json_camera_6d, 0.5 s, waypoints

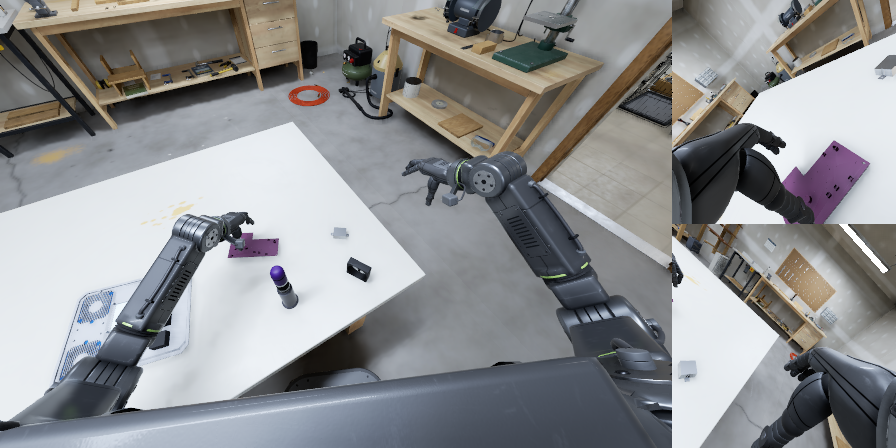R 209 -95 620, -13 39 91, -50 -82 28, 81, tips 13 -10 103, 18 89 104, 3 90 105, -11 90 102, -24 88 86. L -269 32 711, 1 53 85, -13 84 -52, 75, tips 13 3 105, 20 -85 106, 5 -84 106, -8 -34 55, -18 -33 50. Base. Head -6 54. Camera 1450, 0 -59 -81
{"right": {"position": [0.209, -0.095, 0.620], "rotation": [-0.858, 0.415, -0.304, -0.497, -0.822, 0.280], "gripper": 0.081, "thumb": [0.013, -0.010, 0.103], "index": [0.018, 0.089, 0.104], "middle": [0.003, 0.090, 0.105], "ring": [-0.011, 0.090, 0.102], "little": [-0.024, 0.088, 0.086]}, "left": {"position": [-0.269, 0.032, 0.711], "rotation": [0.992, 0.102, -0.076, -0.127, 0.843, -0.524], "gripper": 0.075, "thumb": [0.013, 0.003, 0.105], "index": [0.020, -0.085, 0.106], "middle": [0.005, -0.084, 0.106], "ring": [-0.008, -0.034, 0.055], "little": [-0.018, -0.033, 0.050]}, "base": [0.000, 0.000, 0.000], "head": [-0.104, 0.942]}

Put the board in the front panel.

{"right": {"position": [0.209, -0.095, 0.620], "rotation": [-0.858, 0.414, -0.305, -0.497, -0.821, 0.281], "gripper": 0.081, "thumb": [0.013, -0.010, 0.103], "index": [0.018, 0.089, 0.104], "middle": [0.003, 0.089, 0.105], "ring": [-0.011, 0.090, 0.102], "little": [-0.024, 0.088, 0.086]}, "left": {"position": [-0.261, 0.048, 0.733], "rotation": [0.996, 0.074, -0.041, -0.085, 0.831, -0.550], "gripper": 0.077, "thumb": [0.013, 0.006, 0.104], "index": [0.020, -0.084, 0.105], "middle": [0.005, -0.084, 0.105], "ring": [-0.008, -0.034, 0.055], "little": [-0.018, -0.033, 0.050]}, "base": [0.000, 0.000, 0.000], "head": [-0.104, 0.943]}
